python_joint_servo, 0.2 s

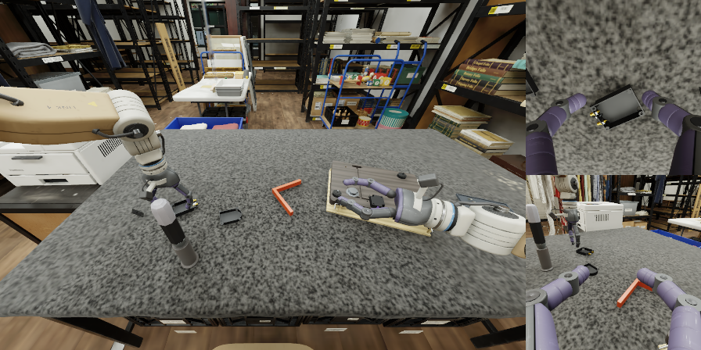R joints 41 81 -55 125 -1 17 161, 421 -203 960, 50 86 -10, 86 -51 0, 52, tips 0 -35 146, 0 34 146. L joints 118 21 -129 75 -65 30 56, 490 275 830, 0 -2 -100, -6 100 -2, 61, tips 0 40 146, 0 -38 146. Torso joints 374. Base. Head 0 39. Camera 121 -2 1254, 78 0 -63, 0 -100 0
right.servo_j([0.712, 1.411, -0.958, 2.183, -0.018, 0.292, 2.814])
right.gripper.move(0.052)
right.move_thumb(0.000, -0.035, 0.146)
right.move_index(0.000, 0.034, 0.146)
left.servo_j([2.056, 0.373, -2.258, 1.305, -1.135, 0.522, 0.973])
left.gripper.move(0.061)
left.move_thumb(0.000, 0.040, 0.146)
left.move_index(0.000, -0.038, 0.146)
torso.move(0.374)
base.move(0.000, 0.000, 0.000)
head.move(-0.002, 0.678)

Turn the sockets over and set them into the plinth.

left.servo_j([2.014, 0.412, -2.185, 1.263, -1.152, 0.521, 1.154])
left.gripper.move(0.066)
left.move_thumb(0.000, 0.041, 0.146)
left.move_index(0.000, -0.041, 0.146)
